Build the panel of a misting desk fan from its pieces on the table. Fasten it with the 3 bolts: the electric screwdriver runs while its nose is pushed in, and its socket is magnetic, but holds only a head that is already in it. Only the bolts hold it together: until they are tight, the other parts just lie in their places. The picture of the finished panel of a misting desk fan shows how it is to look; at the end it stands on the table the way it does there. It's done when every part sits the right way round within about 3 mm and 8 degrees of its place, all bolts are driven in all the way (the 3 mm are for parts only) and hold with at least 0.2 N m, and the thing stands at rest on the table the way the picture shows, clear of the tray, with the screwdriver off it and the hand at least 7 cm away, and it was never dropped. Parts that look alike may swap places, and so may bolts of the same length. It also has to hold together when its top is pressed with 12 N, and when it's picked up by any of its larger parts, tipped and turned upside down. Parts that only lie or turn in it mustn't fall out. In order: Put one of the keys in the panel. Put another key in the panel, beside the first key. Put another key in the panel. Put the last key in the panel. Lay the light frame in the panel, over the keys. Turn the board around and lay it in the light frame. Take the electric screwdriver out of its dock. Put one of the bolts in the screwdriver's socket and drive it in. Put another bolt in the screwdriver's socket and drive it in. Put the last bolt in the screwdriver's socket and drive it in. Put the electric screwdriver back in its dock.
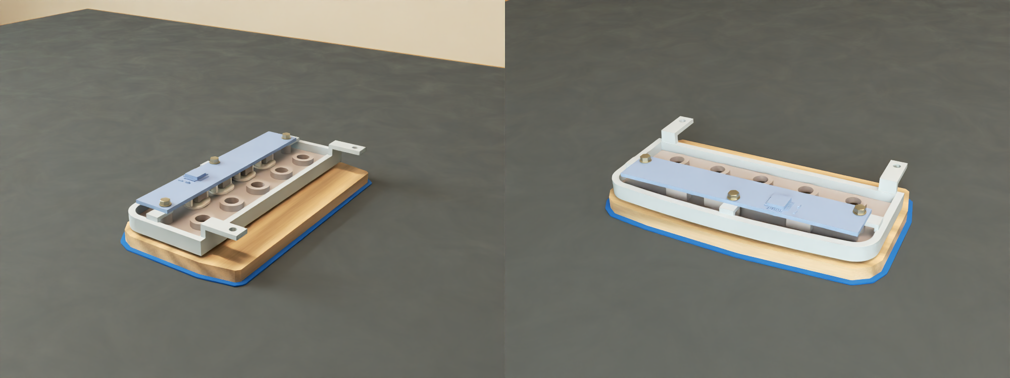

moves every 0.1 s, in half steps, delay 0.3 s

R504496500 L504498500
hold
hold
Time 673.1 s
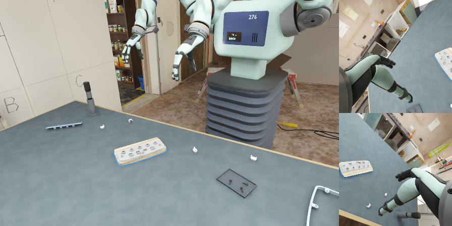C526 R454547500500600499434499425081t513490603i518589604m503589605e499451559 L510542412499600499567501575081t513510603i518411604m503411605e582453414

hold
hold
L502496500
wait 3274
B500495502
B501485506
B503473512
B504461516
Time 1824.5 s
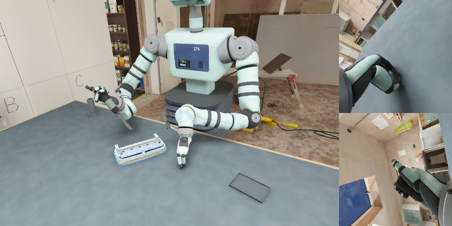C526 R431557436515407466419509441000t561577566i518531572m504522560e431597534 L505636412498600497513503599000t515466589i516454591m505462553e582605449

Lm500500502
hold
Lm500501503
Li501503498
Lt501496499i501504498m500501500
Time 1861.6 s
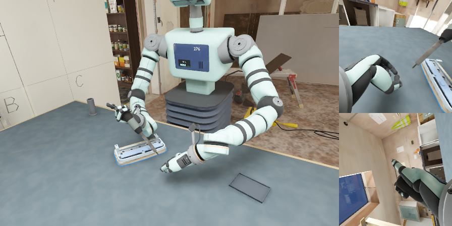C526 R455568414517408464419508441000t561577566i517531572m504521560e450599511 L492618392454559567572480567000t514469591i515451591m505463559e588581422

R507494509520514516500
R511498507522516517500
R515500508522518519500
R515500508522520519500
R515500506520520518500e511510513
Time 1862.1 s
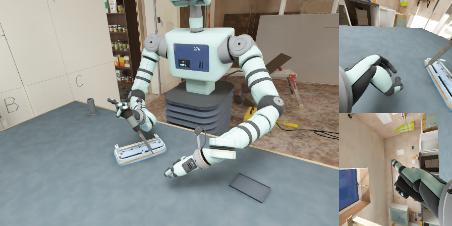C526 R456567415522417450413507450000t561577566i517531572m504521560e450602516 L495619389455559567572480567006t514474590i515447591m505463562e588580422

R515500506520518518500e501504508
R513500506520520518500e501502508 L500496502
R513500506520520520500e504502504
R515500506518520520500e504502502
R517500508518522520500e504502498
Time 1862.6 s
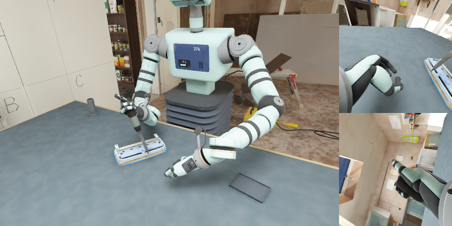C526 R461569416524434429405499468000t561577566i517531572m504522560e453606522 L495619389455559567572480567006t514474590i515447591m505463562e588580422

R515500506516522518500e502500496
R513500506514520518500e501498492
R511500505512518515500e499496492
R508498505509512511500
R506498503505506507500e497496494
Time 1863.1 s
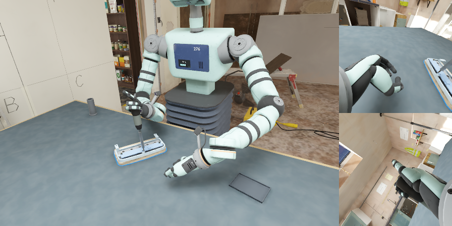C526 R465570417519451415402485487000t561577566i517531572m504522560e455607522 L495619389455559567572480567006t514474590i515447591m505463562e588580422

hold
hold
hold
hold
hold
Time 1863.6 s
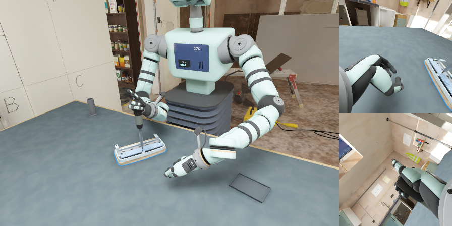C526 R466571417515458411402479494000t560577566i517531572m504521560e454606521 L495619389455559567572480567006t514474590i515447591m505463562e588580422

hold
hold
hold
hold
hold
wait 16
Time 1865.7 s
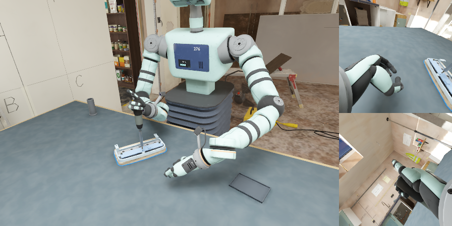C526 R466571417515457411402479494000t560577566i517531572m504521560e454606521 L495619389455559567572480567006t514474590i515447591m505463562e588580422

hold
hold
hold
hold
hold
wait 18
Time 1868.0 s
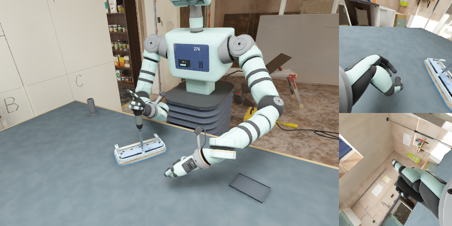C526 R466571417515457411402479494000t560577566i517531572m504521560e454606521 L495619389455559567572480567006t514474590i515447591m505463562e588580422

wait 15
R500498504
R502500504
R502504504
R500506504
R498504504
R500502502
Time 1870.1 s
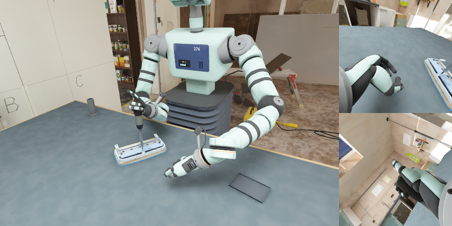C526 R467572417515457411402479494000t560577566i517531572m504521560e454606522 L495619389455559567572480567006t514474590i515447591m505463562e588580422

R500502502
hold
hold
R500496504
hold
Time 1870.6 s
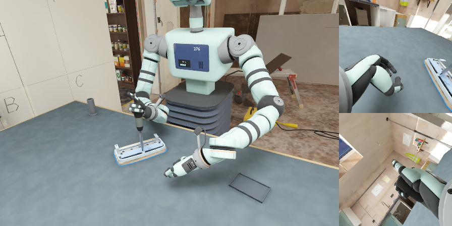C526 R466574417515457411402479494000t560577566i517531572m504521560e454606522 L495619389455559567572480567006t514474590i515447591m505463562e588580422

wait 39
R500500502
R500502502
hold
R500500502
R500502502
hold
R500500502
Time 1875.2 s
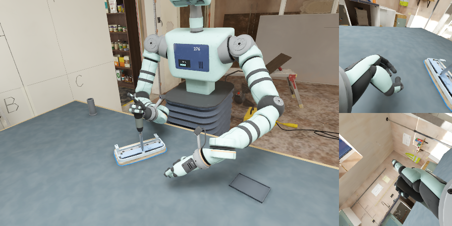C526 R466574417515457411402479494000t560577566i517531572m504521560e454606522 L495619389455559567572480567006t514474590i515447591m505463562e588580422

R500500502
R500500504
R500502504
hold
R498502502500502500500
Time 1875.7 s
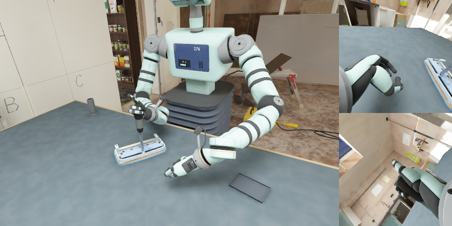C526 R466575417515458411403479494000t561577566i517531572m504522560e455606522 L495618389455559567572480567006t514474590i515447591m505463562e588580422

R498502502
R500502504500500500500
R500502504
hold
hold
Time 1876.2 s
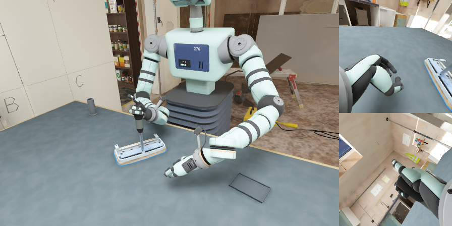C526 R466576417515458410403478494000t561577566i518531572m504522560e455607522 L495618389455559567572480567006t514474590i515447591m505463562e588580422

R498502504
hold
R500504504
hold
hold
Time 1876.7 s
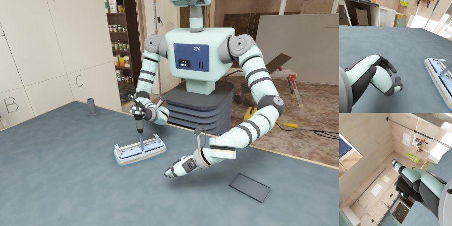C526 R466576417515458410403478494000t561577566i518531572m504522560e455607522 L495618389455559567572480567006t514474590i515447591m505463562e588580422

R498502502
hold
R498502504
hold
R498504504
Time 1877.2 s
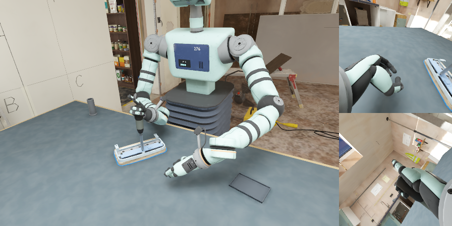C526 R467576417515458410403478494000t561577566i518531572m504522560e455607522 L495618389455559567572480567006t514474590i515447591m505463562e588580422

hold
hold
hold
R500502504
R500504504
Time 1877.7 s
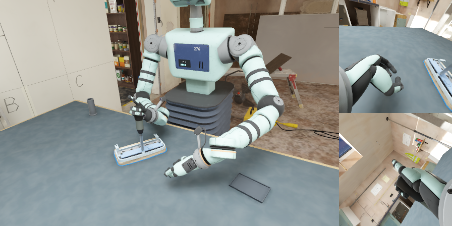C526 R466577417515458410403478494000t561577566i518531572m504522560e455607522 L495618389455559567572480567006t514474590i515447591m505463562e588580422

hold
hold
hold
R498504504
hold
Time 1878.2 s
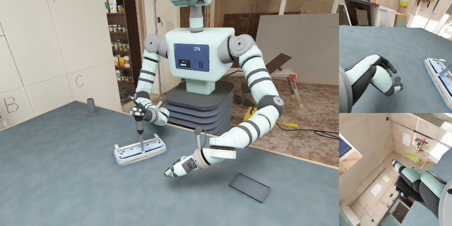C526 R467577417515458410403478494000t561577566i518531572m504522560e455607522 L495618389455559567572480567006t514474590i515447591m505463562e588580422

hold
hold
R498504504
hold
hold
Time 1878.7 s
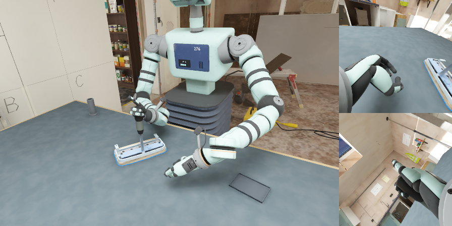C526 R467577417515458410403478494000t561577566i518531572m504522560e455607523 L495618389455559567572480567006t514474590i515447591m505463562e588580422

hold
hold
Ri500499490
R500504502
hold
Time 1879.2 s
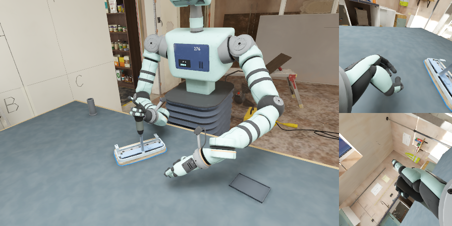C526 R466578417515458410403478493000t561577565i518531572m504521560e455607523 L495618389455559567572480567006t514474590i515447591m505463562e588580422

R498502504
Re613536535
hold
hold
hold
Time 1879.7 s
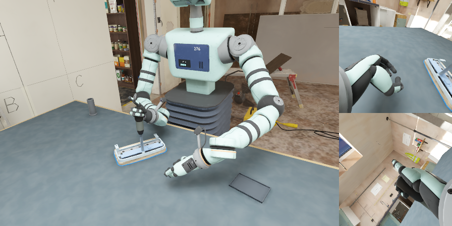C526 R467578417515459410403478494000t561577565i517531572m504522560e455607523 L495618389455559567572480567006t514474590i515447591m505463562e588580422

hold
hold
hold
hold
hold
